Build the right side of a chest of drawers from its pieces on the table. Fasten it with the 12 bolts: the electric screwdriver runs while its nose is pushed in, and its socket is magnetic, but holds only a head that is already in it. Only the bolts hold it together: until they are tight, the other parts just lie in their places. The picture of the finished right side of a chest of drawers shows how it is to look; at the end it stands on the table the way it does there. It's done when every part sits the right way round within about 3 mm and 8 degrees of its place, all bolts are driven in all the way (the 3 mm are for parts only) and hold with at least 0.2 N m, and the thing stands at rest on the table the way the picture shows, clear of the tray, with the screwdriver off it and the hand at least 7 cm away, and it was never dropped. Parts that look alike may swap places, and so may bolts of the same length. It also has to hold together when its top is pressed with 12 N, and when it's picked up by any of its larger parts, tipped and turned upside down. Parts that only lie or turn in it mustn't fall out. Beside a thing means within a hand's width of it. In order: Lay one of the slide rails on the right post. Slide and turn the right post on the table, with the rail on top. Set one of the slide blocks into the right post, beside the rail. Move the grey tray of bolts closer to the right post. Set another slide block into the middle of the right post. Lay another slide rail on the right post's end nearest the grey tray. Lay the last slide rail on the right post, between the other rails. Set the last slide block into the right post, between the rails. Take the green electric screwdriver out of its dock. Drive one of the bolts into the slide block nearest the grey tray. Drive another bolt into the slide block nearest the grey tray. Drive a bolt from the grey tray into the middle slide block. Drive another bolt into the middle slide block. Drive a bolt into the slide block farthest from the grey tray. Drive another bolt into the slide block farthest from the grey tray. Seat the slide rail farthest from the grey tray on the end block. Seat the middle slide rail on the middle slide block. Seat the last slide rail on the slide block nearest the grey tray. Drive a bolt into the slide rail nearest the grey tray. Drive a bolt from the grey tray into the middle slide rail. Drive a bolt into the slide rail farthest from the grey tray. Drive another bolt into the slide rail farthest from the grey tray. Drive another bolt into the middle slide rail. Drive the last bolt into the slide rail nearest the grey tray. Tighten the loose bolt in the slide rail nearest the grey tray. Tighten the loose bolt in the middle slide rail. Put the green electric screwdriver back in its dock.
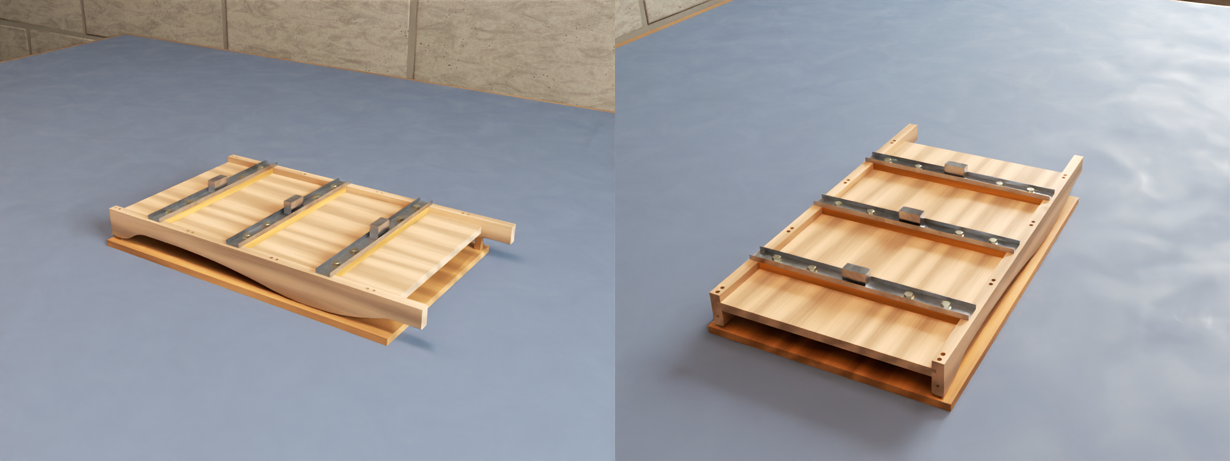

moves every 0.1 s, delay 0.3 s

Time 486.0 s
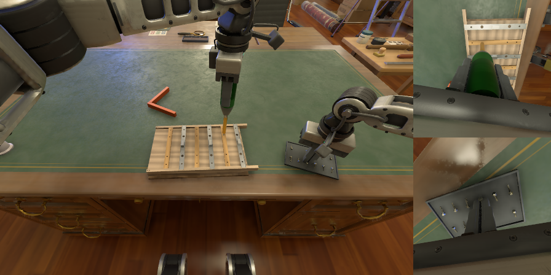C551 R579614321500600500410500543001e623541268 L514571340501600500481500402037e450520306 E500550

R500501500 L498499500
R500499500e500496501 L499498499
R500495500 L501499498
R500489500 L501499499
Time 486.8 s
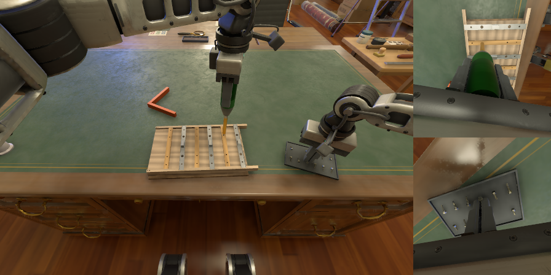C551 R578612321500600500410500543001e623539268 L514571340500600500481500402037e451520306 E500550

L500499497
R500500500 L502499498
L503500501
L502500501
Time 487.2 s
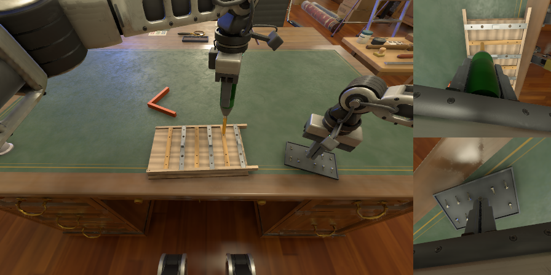C551 R578608321500600500410500543001e624538267 L514572340501600500480500402037e450520306 E500550

L499500500
hold
hold
L500499500
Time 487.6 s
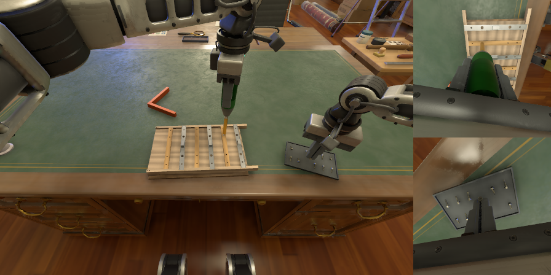C551 R578608321500600500410500543001e624538267 L515572340500600500480500402037e451520306 E500550

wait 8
R500496500 L500500500
R499491499 L500502500
R497487499499501501500 L500503501
R495484500499503502500 L500502500
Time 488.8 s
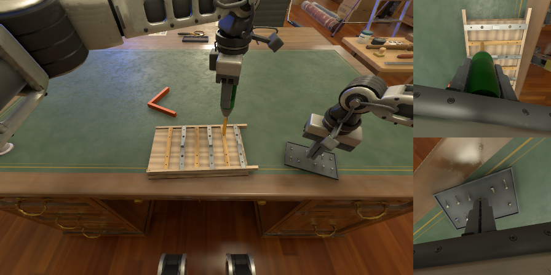C551 R578608321500600500410500543001e624538267 L514572340500600500480500402037e451520306 E500550

R491484502497505504500 L500503500
R486486504496508506500 L500505500
R481490504494511508500 L500506500
R478495504494512510500 L500506500
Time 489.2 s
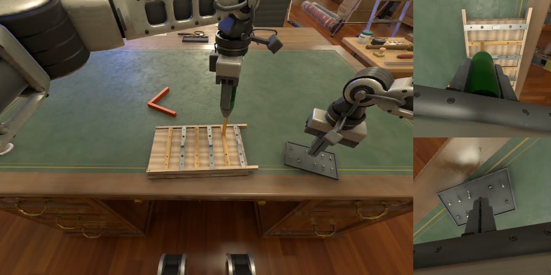C550 R577603321499600499411499545001e624537267 L514573341500600499481499402037e451521306 E500550

R477498504494513511500
R477498504493514510500 L499505500
R477498505493514510500
R477498506494513511500
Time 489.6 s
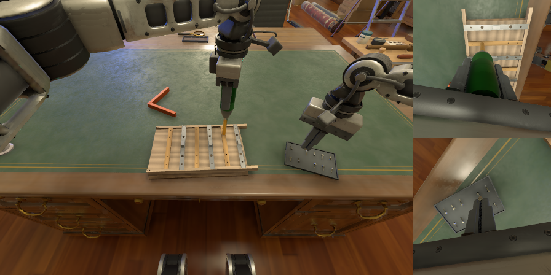C550 R569598323487599492419493558001e622537271 L514574341500600500481500402037e451521306 E500550

R477498505494513511500
R476497506493513510500 L500505500
R476496507493514510500e495502507
R476497506494514510500
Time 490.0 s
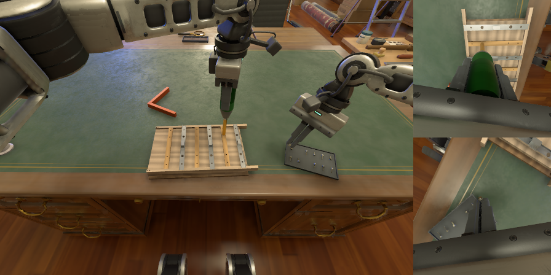C550 R559597324469594487434489574001e620539274 L514574341501600500481500402037e450521306 E500550

R477497506494513511500 L501504500
R477497506493513511500
R477496506493513510500
R476496505494514510500
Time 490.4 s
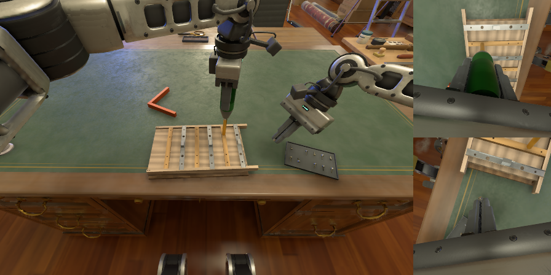C550 R549596327453587486453488587001e618541277 L514574341501600500481500402037e450521306 E500550

R477496505494514510500
R479495505494513510500
R481497505495511509500 L500505500
R483501504495509508500
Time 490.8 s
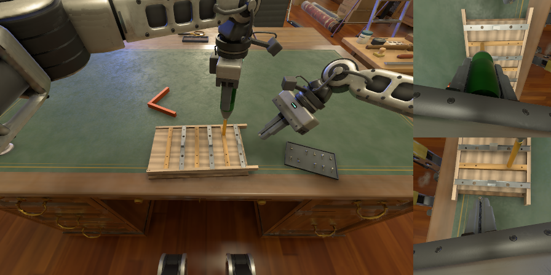C550 R538594329437577488473492596001e616544278 L514574341500600500481500402037e451521306 E500550

R486506504497506505500
R488510503498504503500 L499504500
R490512502
R492512500
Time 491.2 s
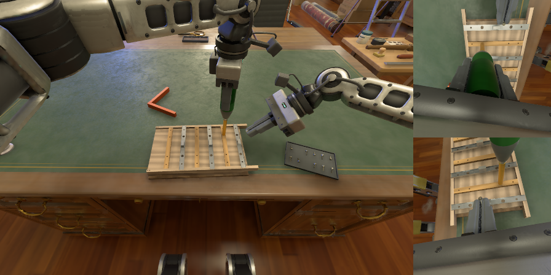C550 R530593331426567494490498599001e615547278 L514574341500600500481500402037e451521306 E500550

R495509500 L500504500
R497506500
R499504500
L500505500
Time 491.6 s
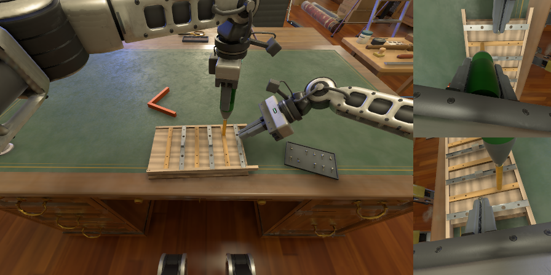C550 R525598331424565495494500600001e613550280 L514575341501600500481500402037e450522306 E500550

hold
hold
hold
hold
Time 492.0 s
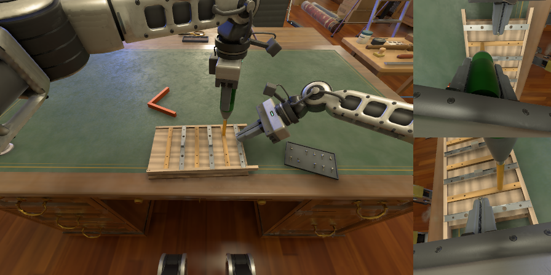C550 R524599331424565495494500600001e613551280 L514575341501600500481500402037e450522306 E500550

L500505500
hold
hold
hold
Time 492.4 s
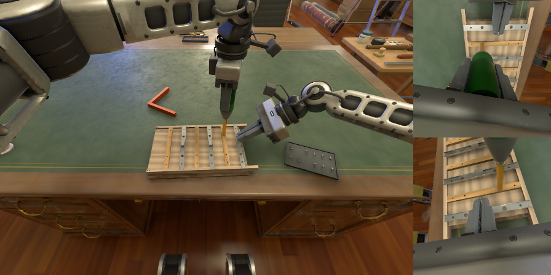C550 R524600331424565495494500600001e613551280 L514575341501600500481500402037e450522306 E500550

hold
hold
hold
hold
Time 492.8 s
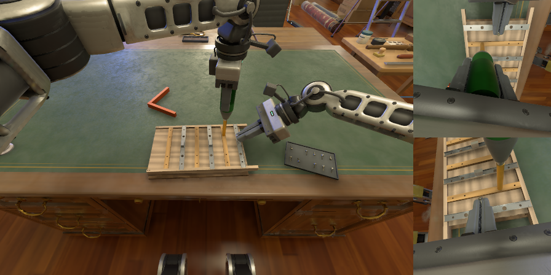C550 R524599331424565495494500600001e613551280 L514575341501600500481500402037e450522306 E500550

hold
hold
hold
hold
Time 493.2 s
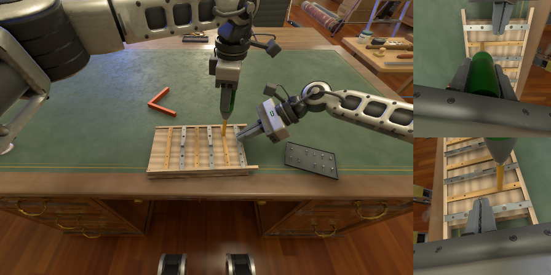C550 R524599331424565495494500600001e613551280 L514575341501600500481500402037e450522306 E500550

hold
hold
hold
hold
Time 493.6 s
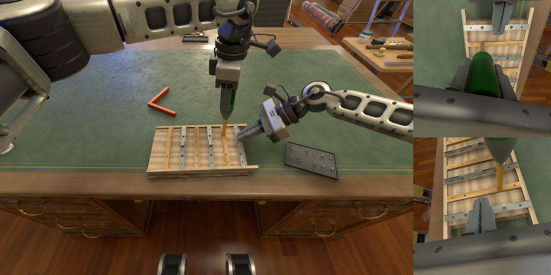C550 R524599331424565495494500600001e613551280 L514575341501600500481500402037e450522306 E500550

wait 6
R500503500 L500503500
R500506499 L500501500
R501507499 L500499499
R501505500 L500499499
L500498499
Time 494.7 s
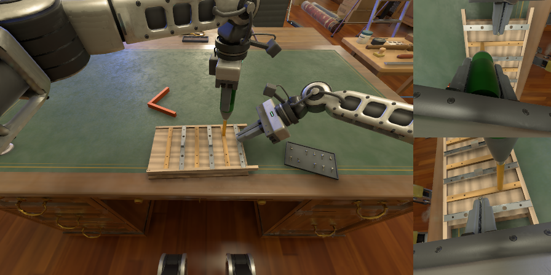C550 R524600331424565495494500600001e613551280 L514575341501600500481500402037e450522306 E500550

R500502500 L500497499
L500494499
L500490498
L500486498
